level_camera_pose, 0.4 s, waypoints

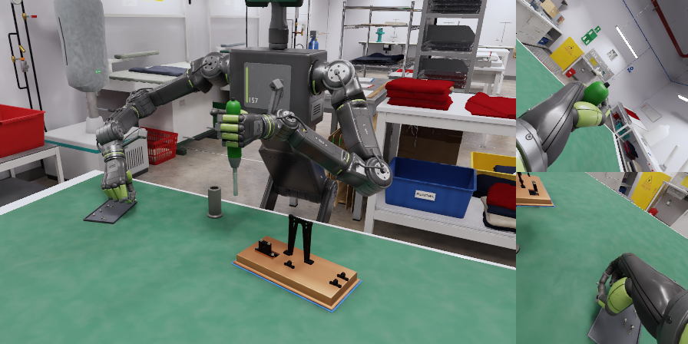R -366 523 1101, 33 94 1, 4 0 -100, 0, tips 17 38 106, 19 52 107, 7 43 69, -10 41 62, -21 40 56. L -115 224 911, -99 -6 -10, -11 12 99, 0, tips 35 -63 103, 20 -36 71, 5 -35 70, -9 -30 65, -22 -29 64. Base. Camera 562, 0 36 93, 100 -1 0
R409631525533594501504500400000t500500500i500500500m500500500r500500500l500500500 L471556478401494490489512599000t500500500i500500500m500500500r500500500l500500500 B500500500

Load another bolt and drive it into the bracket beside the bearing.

R420626520558581502504500400000t500501500i500499499m500501501r500500501l500500501 L456544492400495495494512599000t499497498i502492485m500490485r498486490l499490483
